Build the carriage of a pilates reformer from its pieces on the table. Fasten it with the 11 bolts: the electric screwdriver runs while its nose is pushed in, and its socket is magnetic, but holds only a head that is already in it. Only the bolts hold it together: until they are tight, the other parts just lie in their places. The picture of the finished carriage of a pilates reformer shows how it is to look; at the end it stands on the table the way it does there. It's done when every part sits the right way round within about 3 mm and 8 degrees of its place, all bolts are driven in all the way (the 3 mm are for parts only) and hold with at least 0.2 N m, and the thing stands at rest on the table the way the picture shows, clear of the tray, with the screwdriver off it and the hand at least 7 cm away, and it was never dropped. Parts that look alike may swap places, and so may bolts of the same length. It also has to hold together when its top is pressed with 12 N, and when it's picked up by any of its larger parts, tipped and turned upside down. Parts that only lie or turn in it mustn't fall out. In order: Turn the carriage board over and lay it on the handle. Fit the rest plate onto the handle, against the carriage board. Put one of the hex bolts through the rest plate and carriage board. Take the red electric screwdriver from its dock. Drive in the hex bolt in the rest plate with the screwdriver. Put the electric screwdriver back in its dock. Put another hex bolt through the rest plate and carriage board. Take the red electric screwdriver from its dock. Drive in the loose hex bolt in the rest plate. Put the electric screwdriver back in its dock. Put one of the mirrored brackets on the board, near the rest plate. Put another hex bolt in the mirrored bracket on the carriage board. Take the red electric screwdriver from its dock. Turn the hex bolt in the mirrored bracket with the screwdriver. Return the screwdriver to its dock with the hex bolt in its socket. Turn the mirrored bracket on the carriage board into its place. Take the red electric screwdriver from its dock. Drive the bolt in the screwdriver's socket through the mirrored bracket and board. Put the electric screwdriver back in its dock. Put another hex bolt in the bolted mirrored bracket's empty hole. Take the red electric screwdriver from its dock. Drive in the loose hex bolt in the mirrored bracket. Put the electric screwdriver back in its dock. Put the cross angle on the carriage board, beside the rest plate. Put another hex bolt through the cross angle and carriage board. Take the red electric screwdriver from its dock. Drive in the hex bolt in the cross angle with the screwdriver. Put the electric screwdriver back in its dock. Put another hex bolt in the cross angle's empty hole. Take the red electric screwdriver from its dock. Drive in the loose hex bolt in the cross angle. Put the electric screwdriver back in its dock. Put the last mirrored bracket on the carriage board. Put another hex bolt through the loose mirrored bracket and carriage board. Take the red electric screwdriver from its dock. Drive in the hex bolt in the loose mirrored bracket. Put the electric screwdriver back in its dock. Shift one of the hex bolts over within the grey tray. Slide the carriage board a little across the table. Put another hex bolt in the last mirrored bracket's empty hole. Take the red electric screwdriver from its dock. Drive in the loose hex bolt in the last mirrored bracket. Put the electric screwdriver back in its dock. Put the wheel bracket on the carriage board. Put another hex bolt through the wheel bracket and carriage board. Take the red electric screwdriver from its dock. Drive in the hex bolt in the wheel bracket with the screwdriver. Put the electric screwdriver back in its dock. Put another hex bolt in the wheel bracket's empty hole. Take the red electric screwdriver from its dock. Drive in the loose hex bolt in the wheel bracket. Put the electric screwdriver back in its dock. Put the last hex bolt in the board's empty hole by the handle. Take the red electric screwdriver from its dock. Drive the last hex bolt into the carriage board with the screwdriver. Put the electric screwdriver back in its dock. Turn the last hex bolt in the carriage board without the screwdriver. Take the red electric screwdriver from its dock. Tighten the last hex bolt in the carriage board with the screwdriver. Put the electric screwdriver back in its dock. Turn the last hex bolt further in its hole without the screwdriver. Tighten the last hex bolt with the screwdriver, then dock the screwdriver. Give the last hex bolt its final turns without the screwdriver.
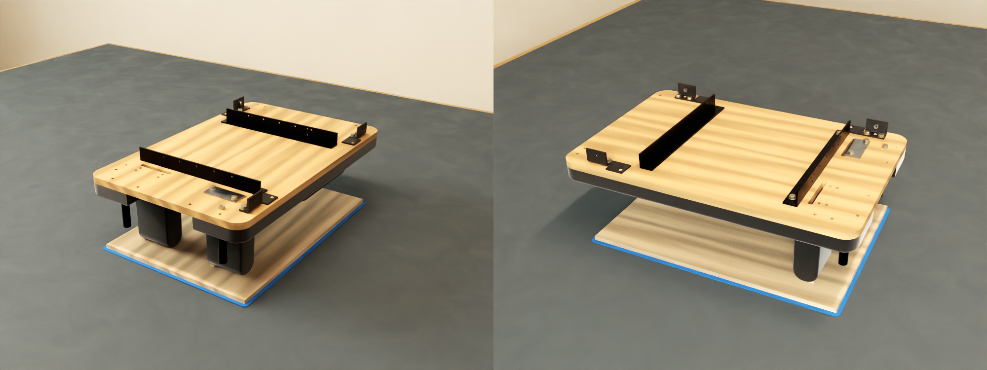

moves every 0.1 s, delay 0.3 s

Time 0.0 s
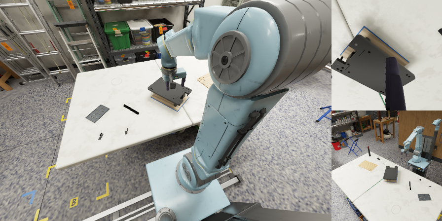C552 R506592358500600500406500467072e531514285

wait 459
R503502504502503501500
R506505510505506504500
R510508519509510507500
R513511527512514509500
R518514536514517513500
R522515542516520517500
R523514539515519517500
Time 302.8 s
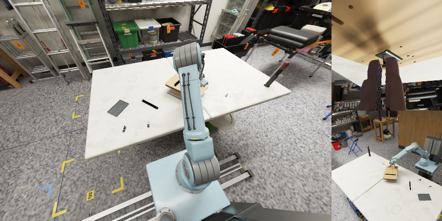C552 R572640424542588521450503587007e523550351

hold
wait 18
R500501500
R500502500
hold
hold
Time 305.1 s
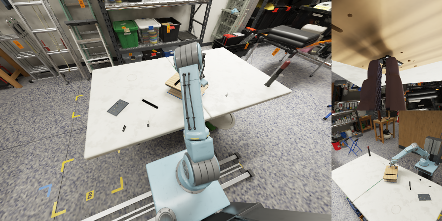C552 R572639424542588521450503587007e523550351

hold
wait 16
R500500500500500500504
hold
hold
hold
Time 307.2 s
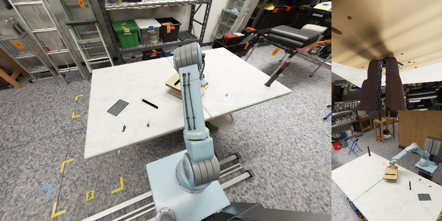C552 R572640424542588521450503587007e523550351

hold
hold
hold
hold
hold
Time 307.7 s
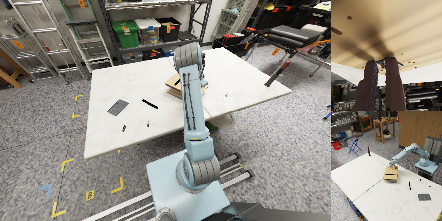C552 R572640424542588521450503587011e523550351

hold
hold
hold
hold
hold
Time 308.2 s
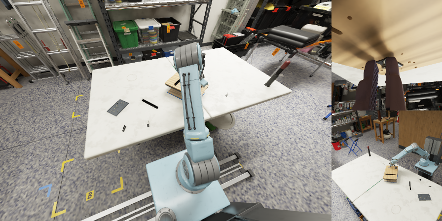C552 R572640424542588521450503587011e523550351

hold
hold
hold
R500497500
R500492500
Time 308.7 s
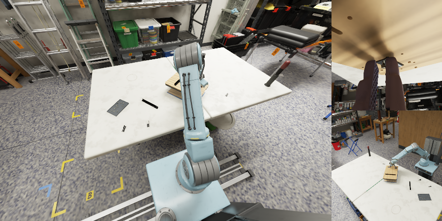C552 R572640424542588521450503587011e523550351

R500491500e500492499
R500495500
hold
hold
hold
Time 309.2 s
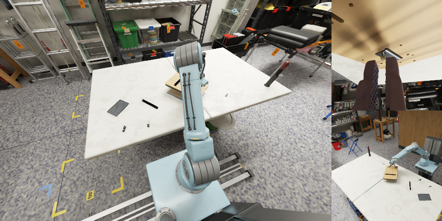C552 R572638424542588521450502587011e523550350

hold
hold
hold
hold
hold
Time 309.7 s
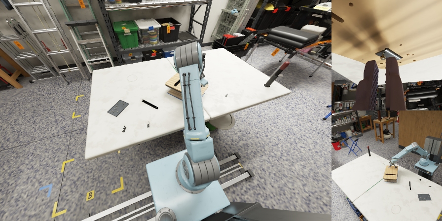C552 R572639424542588521450503587011e523549350

hold
hold
hold
hold
hold
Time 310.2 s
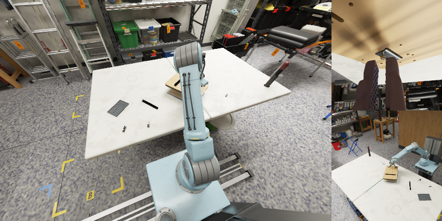C552 R572639424542588521450503587011e523550350

hold
hold
hold
hold
hold
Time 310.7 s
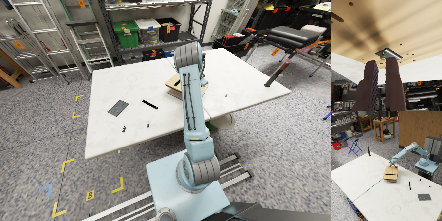C552 R572639424542588521450503587011e523550350

hold
hold
hold
hold
hold
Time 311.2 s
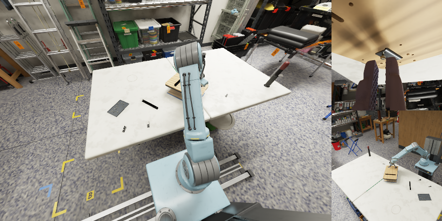C552 R572639424542588521450503587011e523550350

hold
hold
hold
hold
hold
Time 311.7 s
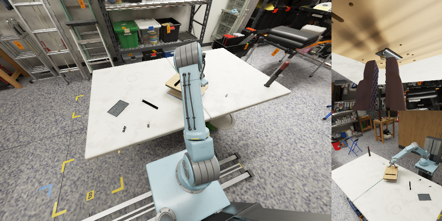C552 R572639424542588521450503587011e523550350

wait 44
R500498500
R500492500
R503484499501501502535
R508478497501504507500
R515474495501508514500
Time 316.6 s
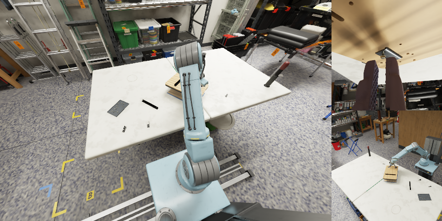C552 R572638424542588521450503587011e523549350

R522471493501512522500
R527469491501516527500
R529468490499517529500
R529468490497517530500
R529468490496517529500
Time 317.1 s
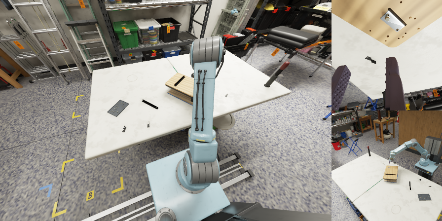C552 R579624421521596519465490593046e536542345

R527471492494517528500e547514500
R525473493493515525500
R525476493493513522500
R518481494494510518500
R513486496495507513500
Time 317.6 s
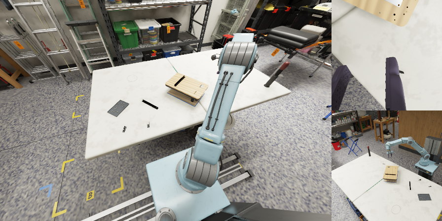C552 R595607416475596512504488599046e562545342

R506493498497503507500
R502499499
R500501500
hold
hold
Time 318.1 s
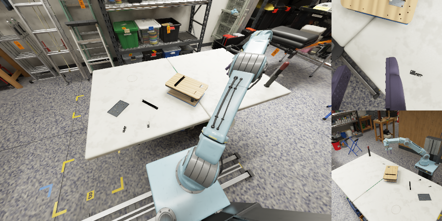C552 R602599414454588509518499598046e577554343

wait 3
B500497500
B500492500
B500484499
B500477499
B500470499
B500463499
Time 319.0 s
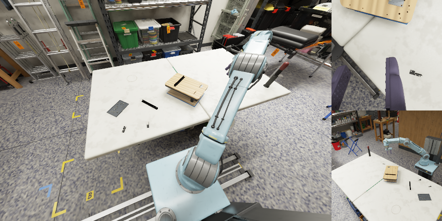C552 R602599414454588509518499598046e577555343

B500457499
B500452499
B500447498
B500443498
B500439498
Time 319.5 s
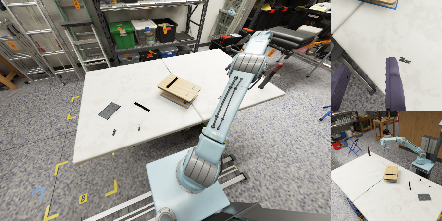C552 R602599414454588509518499598046e577555343

B500437498
B501433498
B501432498
B500431498
B501431498
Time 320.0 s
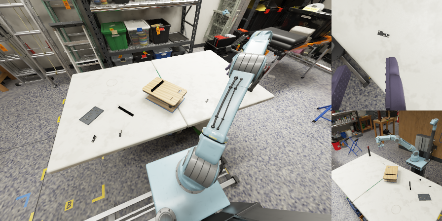C552 R602599414454588509518499598046e577555344

B501432498
B501433498
B502435498
B501438498
B501441498
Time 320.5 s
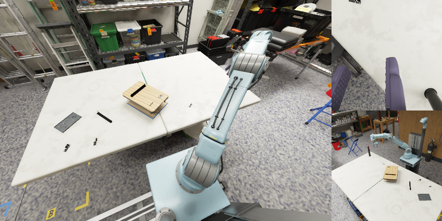C552 R602600413454588509518499598046e577555343

B501445498
B501450498
B501455499
B501461499
B501467499
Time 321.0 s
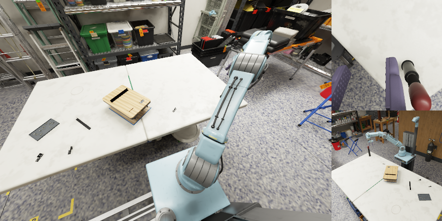C552 R602600413454588509518499598046e577555343

B501474499
B501481499
B500488500
hold
hold
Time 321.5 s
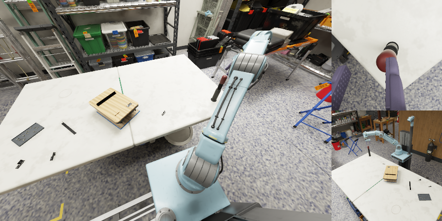C552 R602600414454588509518499598046e577555343

hold
hold
hold
hold
hold
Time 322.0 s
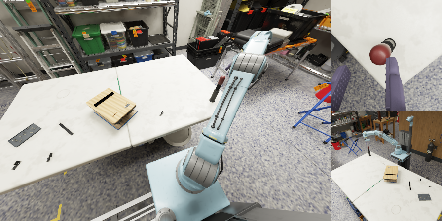C552 R602599414454588509518499598046e577555343

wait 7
R498501502500499500500
R494503505500498500500
R493508507500498500500
R495512505500498500500
R498512502
R499509501
R500506500
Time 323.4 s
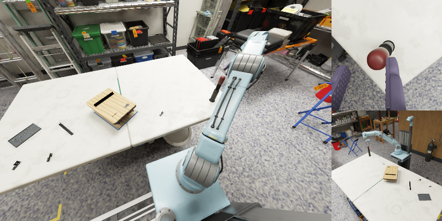C552 R600601415454588508516499599046e576556345

R501504499
hold
hold
hold
hold
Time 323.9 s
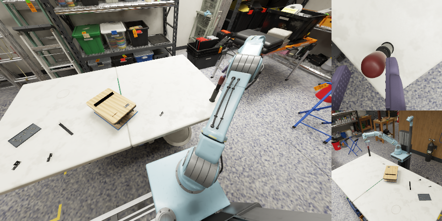C552 R600606416454588508515499599046e576557346

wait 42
R500504500
R501509500
R501513499
R501514499501500499500
R500513499
R499510500
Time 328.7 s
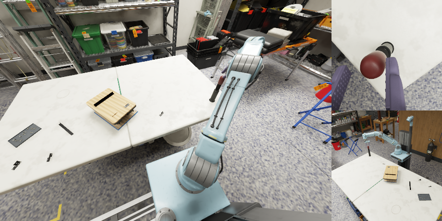C552 R600608416454588508515499599046e576557346

R500509500
R500509500
R501509500
R500509500
R500509500
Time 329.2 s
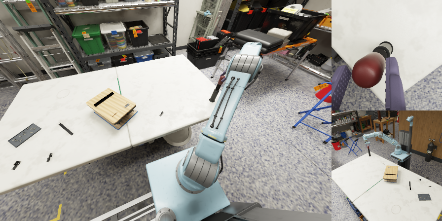C552 R600614415454589509515498599046e576557346

R499508500
R499505499
R500502498
R500500498
R499499498
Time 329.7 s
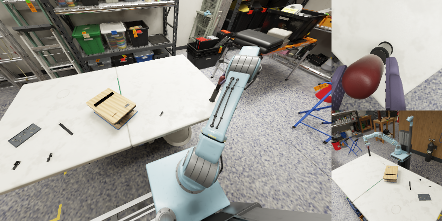C552 R600619415454589508515498599046e576558347

hold
R500500499
R500501500500500500480
R500500500
hold
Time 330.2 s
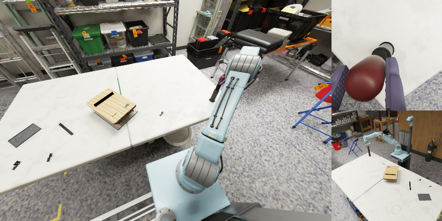C552 R600619415454589509515498599046e576557346

hold
hold
hold
hold
hold
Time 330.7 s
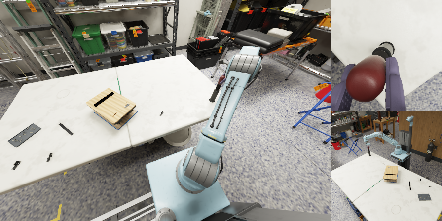C552 R600619414454589509515498599035e576557346

hold
R500497500
R500493500
R501491500
R501491500
hold
R500497499
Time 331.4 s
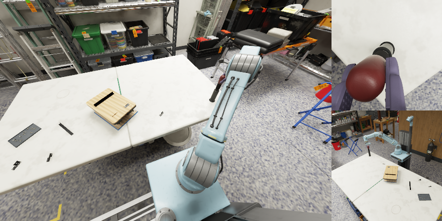C552 R600618414454589509515498599034e575556346

hold
R500499500
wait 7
R500497500
R500492500
R501484500
